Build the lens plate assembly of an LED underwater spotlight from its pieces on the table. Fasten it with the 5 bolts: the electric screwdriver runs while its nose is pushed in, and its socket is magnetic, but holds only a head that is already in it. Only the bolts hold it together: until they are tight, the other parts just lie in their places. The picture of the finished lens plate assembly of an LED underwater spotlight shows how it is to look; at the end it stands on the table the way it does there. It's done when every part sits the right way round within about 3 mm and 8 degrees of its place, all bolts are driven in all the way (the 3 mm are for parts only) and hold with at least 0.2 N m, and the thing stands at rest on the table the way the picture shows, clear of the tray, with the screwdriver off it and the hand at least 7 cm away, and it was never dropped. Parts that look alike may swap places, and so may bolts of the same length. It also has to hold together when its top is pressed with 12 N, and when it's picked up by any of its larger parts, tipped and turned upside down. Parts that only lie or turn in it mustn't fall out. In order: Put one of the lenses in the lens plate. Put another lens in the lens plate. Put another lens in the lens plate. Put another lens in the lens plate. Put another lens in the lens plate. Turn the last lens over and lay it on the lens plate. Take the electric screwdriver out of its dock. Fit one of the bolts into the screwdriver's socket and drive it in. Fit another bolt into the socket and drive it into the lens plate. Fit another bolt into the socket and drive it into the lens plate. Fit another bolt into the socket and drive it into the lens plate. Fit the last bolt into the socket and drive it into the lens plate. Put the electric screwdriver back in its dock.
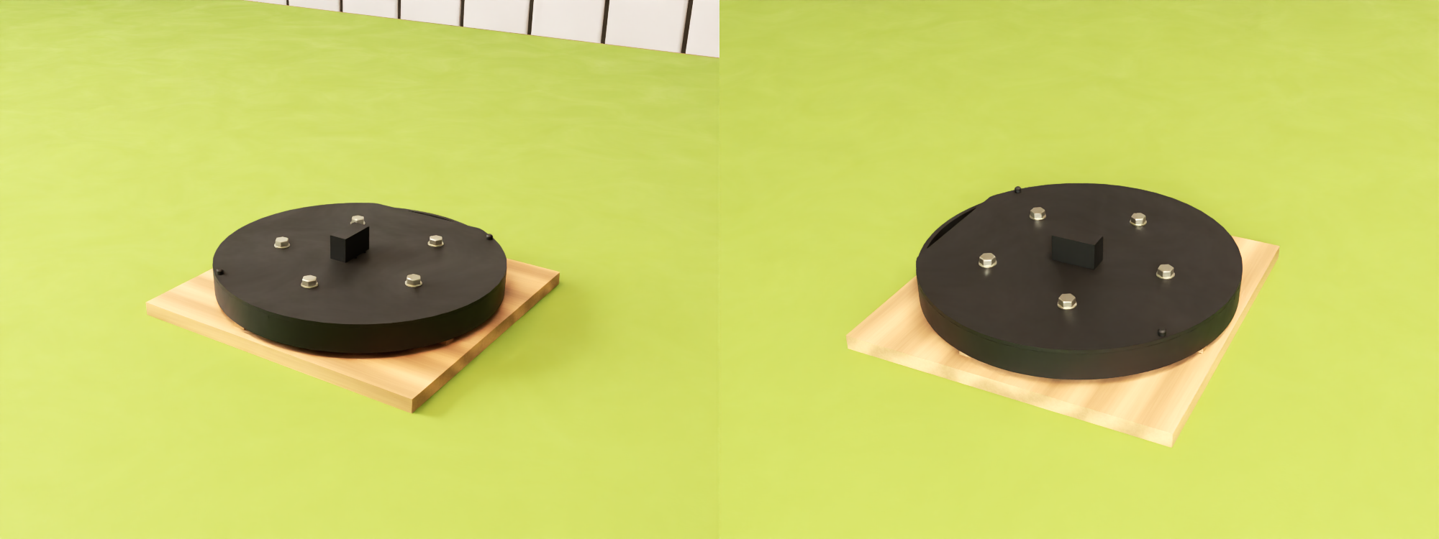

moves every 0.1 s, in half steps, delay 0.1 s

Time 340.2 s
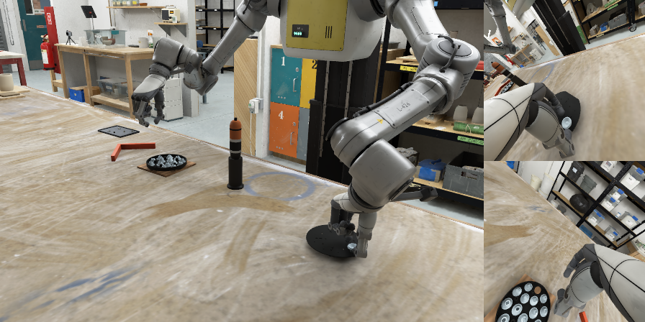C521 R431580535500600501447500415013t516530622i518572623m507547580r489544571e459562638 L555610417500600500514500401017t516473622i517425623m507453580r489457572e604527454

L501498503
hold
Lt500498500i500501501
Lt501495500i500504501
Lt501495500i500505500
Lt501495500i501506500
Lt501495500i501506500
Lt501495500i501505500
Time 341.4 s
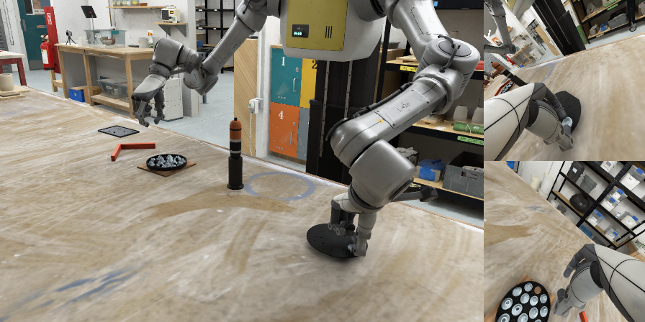C521 R431580535500600501447500415013t516530622i518572623m507547580r489544571e459562638 L555610417500600500514500401003t517464622i519435624m507453580r489457572e604527454

Lt501492498i501507497m500500496
Lr500500497
Lt500497500m500500497r500500497
Lt500497500i500502500m500500497r500500497
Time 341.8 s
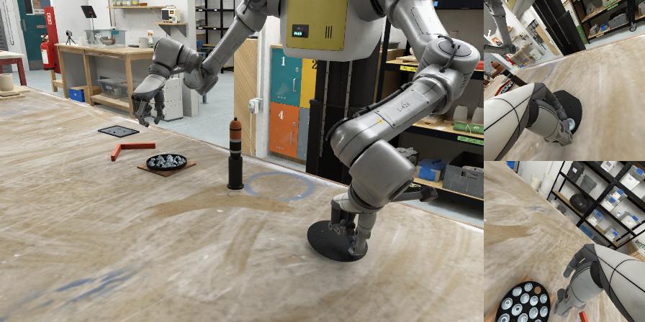C521 R431580535500600501447500415013t516530622i518572623m507547580r489544571e459562638 L555610417500600500514500401000t519457620i520442621m507454576r489457568e604527454

Li500503500m500500497r500500497
Lt500497499m500500497r500500497
Lt500497499i501504499m500500497r500499497
Lt500496499m500500497r500499497
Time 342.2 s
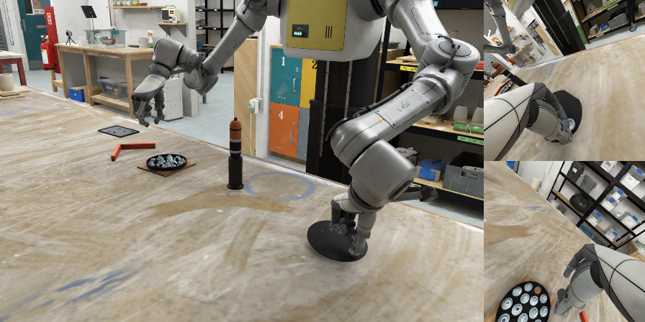C521 R431580535500600501447500415013t516530622i518572623m507547580r489544571e459562638 L555610417500600500514500401000t519456621i520443622m507453572r490456564e604527454

Lt500496499m500499497
Lt500496499r500499498
Lt500496499i500504498m500499498
Lt500496499m500499499r499499499
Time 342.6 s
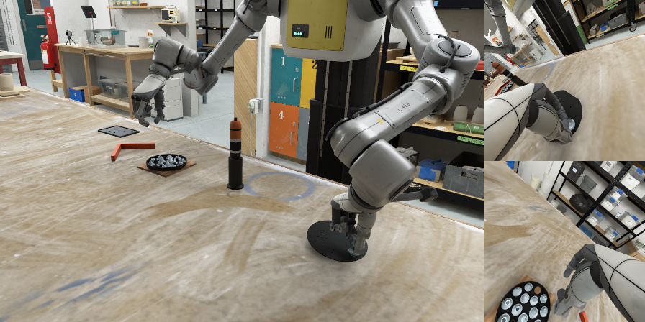C521 R431580535500600501447500415013t516530622i518572623m507547580r489544571e459562638 L555610417500600500514500401000t519455621i520443622m507452568r489455561e604527454

Lt500496499r499498499
Lt500496499
hold
Lt500495498
Lt500495498
Lt500495498i501505498
Lt500496498
hold
Lt500495499
Lt500495499
Lt500495499
Lt500495498
Lt500495498
Lt500495498
Lt500495498
Lt500495498
Lt500495498
Lt500495498
Lt500495498
Lt500495498
Lt500495498
Lt500495498
Lt500495498
Lt500495498
Lt500495498
Lt500495498
Lt500495498
Lt500495498
Lt500495498
Lt500495498
Lt500495498
Lt500495498
Lt500495498
Lt500495498
Lt500495498
Lt500495498
Lt500495498
Lt500495498
Lt500495498
Lt500495498
Lt500495498
Lt500495498
Lt500495498
Lt500495498
Lt500495498
Lt500495498
Lt500495498
Lt500495498
Lt500495498
Lt500495498
Lt500495498
Lt500495498
Lt500495498
Lt500495498
Lt500495498
Lt500495498
Lt500495498
Lt500495498
Lt500495498
Lt500495498
Lt500495498
Lt500495498
Lt500495498
Lt500495498
Lt500495498
Lt500495498
Lt500495498
Lt500495498
Lt500495498
Lt500495498
Lt500495498
Lt500495498
Lt500495498
Lt500495498
Lt500495498
Lt500495498
Lt500495498
Lt500495498
Lt500495498
Lt500495498
Lt500495498
Lt500495498
Lt500495498
Lt500495498
Lt500495498
Lt500495498
Lt500495498
Lt500495498
Lt500495498
Lt500495498
Lt500495498
Lt500495498
Lt500495498
Lt500495498
Lt500495498
Lt500495498
Lt500495498
Lt500495498
Lt500495498
Lt500495498
Lt500495498
Lt500495498
Lt500495498
Lt500495498
Lt500495498
Lt500495498
Lt500495498
Lt500495498
Lt500495498
Lt500495498
Lt500495498
Lt500495498
Lt500495498
Lt500495498
Lt500495498
Lt500495498
Lt500495498
Lt500495498
Lt500495498
Lt500495498
Lt500495498
Lt500495498
Lt500495498
Lt500495498
Lt500495498
Lt500495498
Lt500495498
Lt500495498
Lt500495498
Lt500495498
Lt500495498
Lt500495498
Lt500495498
Lt500495498
Lt500495498
Lt500495498
Lt500495498
Lt500495498
Lt500495498
Lt500495498
Lt500495498
Lt500495498
Lt500495498
Lt500495498
Lt500495498
Lt500495498
Lt500495498
Lt500495498
Lt500495498
Lt500495498
Lt500495498
Lt500495498
Lt500495498
Lt500495498
Lt500495498
Lt500495498
Lt500495498
Lt500495498
Lt500495498
Lt500495498
Lt500495498
Lt500495498
L501494503t500496499r500501501
L501488503t499502500i500498500m500500502r501502503
L504484502502496501500t498512501i498488501m500501508r500501505
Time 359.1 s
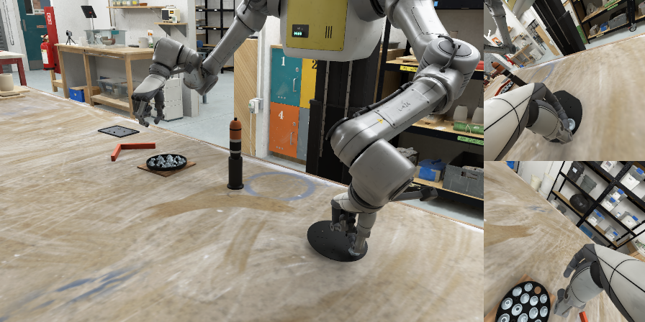C521 R431580535500600501447500415013t516530622i518572623m507547580r489544571e459562638 L555609417500600499514499401000t519455622i520443623m507452568r489454561e605527454

L506486500504490502500t497517501i498484501m500501507r500502509
L510492498506484502500i498486501m500501509r500503508
L510496496508478501500t499508500i499493500r500501505
L512496496510472502500m500500504r500500502
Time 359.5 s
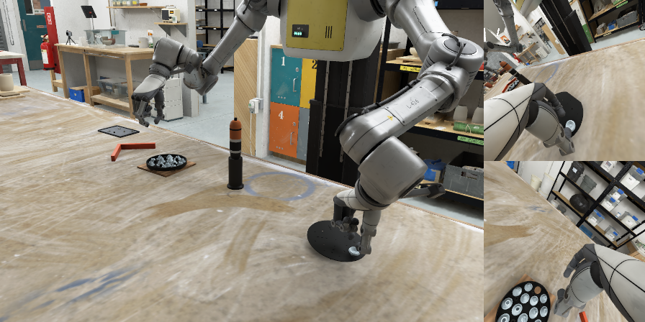C521 R432580535500600501447500415013t516530622i518572623m507547580r489544571e459562638 L557607416499600503524504403015t516472623i518426624m507453578r489457570e606526454

L514494497510470502500
L515494495509470504500
L512494496509472504500
L514496497508474501500
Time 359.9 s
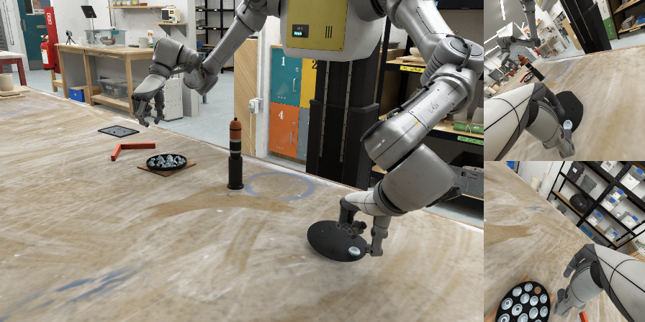C521 R432580535500600501447500415013t516530622i518572623m507547580r489544571e459562638 L559607415495599510544511411017t516473622i517426624m507453580r489456571e609527454

L513496499508478501500
L512494498506480502500
L509494499506482502500
L509496499506484502500
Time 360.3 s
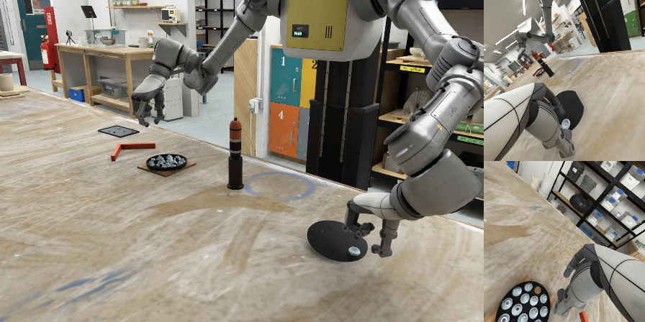C521 R432580535500600501447500415013t516530622i518572623m507547580r489544571e459562638 L561606414493599514557516420017t516473622i517426624m507453580r489456571e613527455

L506498500504488502500
L504496500504490502500
L502496501502492501500
L501496503
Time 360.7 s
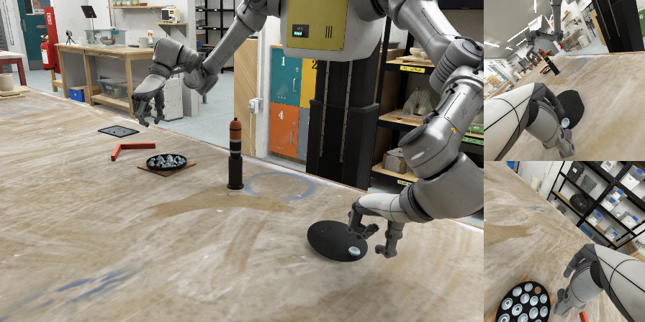C521 R431580535500600501447500415013t516530622i518572623m507547580r489544571e459562638 L562606413491598517563519425017t516473622i517426624m507453580r489456571e614528455

L501496503500498500500
hold
hold
hold
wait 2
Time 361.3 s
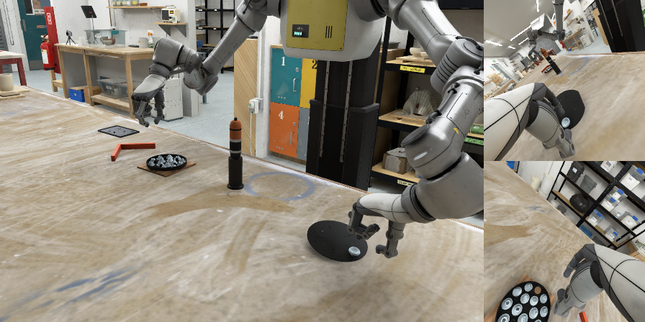C521 R432580535500600501447500415013t516530622i518572623m507547580r489544571e459562638 L562606413490598517564519425017t516473622i517426624m507453580r489456571e615528455

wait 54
L498498506
L493502506
L488506508
L485510511
L482512512
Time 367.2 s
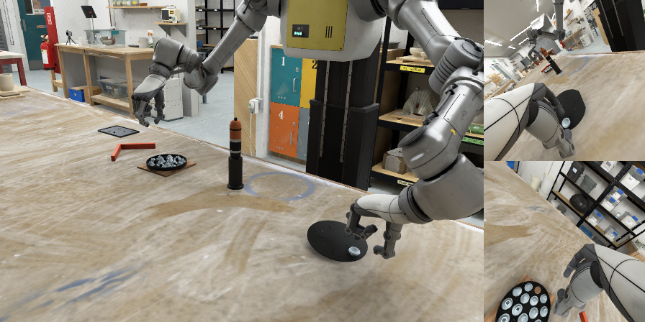C521 R432580535500600501447500415013t516530622i518572623m507547580r489544571e459562638 L560607414490598517564519425017t516473622i517426624m507453580r489456571e613529455

L482512512498500499500
L485510509
L490510509
L493508506
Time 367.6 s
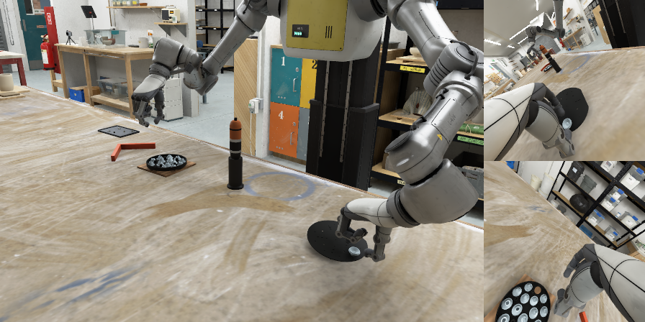C521 R431580535500600501447500415013t516530622i518572623m507547580r489544571e459562638 L557610416491598516564518425017t516473622i517426624m507453580r489456571e611531456

L498506506
L500502504
L501500503
hold
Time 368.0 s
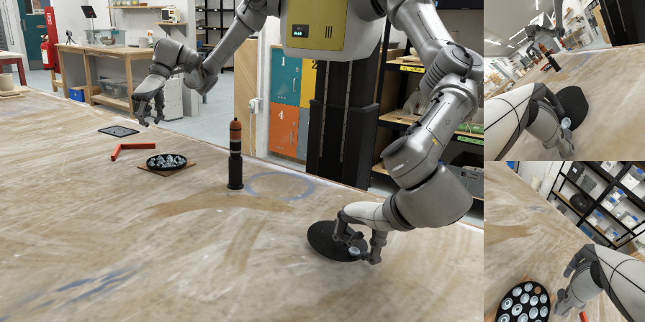C521 R431580535500600501447500415013t516530622i518572623m507547580r489544571e459562638 L556612416491598516564518425017t516473622i517426624m507453580r489456571e610531456

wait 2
Lt500499500i500501500
Lt501495500i501505500
hold
Lt501495500i501505500
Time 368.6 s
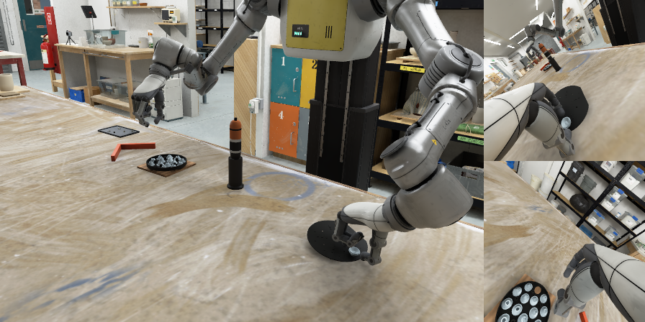C521 R431580535500600501447500415013t516530622i518572623m507547580r489544571e459562638 L556612416491598516564518425013t516470622i518428624m507453580r489456571e610531456

Lt501495500i500505500
Lt501495500i500505500
Lt501495500i500505500
Lt500499499i500502499
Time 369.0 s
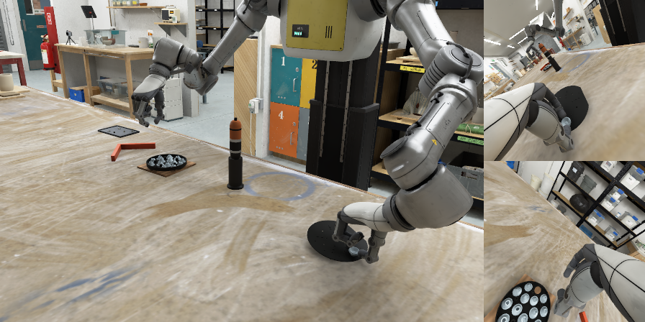C521 R431580535500600501447500415013t516530622i518572623m507547580r489544571e459562638 L556612416491598516564518425005t517465623i518433624m507453580r489456571e610531456

Lt500496499i501504498m500500499r500500499
Lt500495498i501505497m500500497r500500497
Lt501494498i501506498m500500496
Lt500495498i500505498r500500497
Lm500500497r500500497
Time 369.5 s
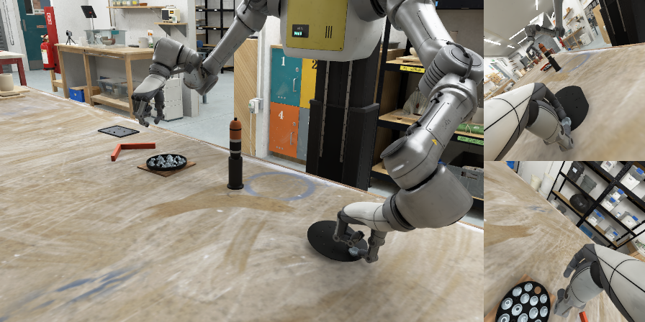C521 R431580535500600501447500415013t516530622i518572623m507547580r489544571e459562638 L556612416491598516564518425004t517464622i519434623m507453576r489456568e610531456

Li501504499m500500497r500500497
Lm500500497r500499497
Lm500499498
hold
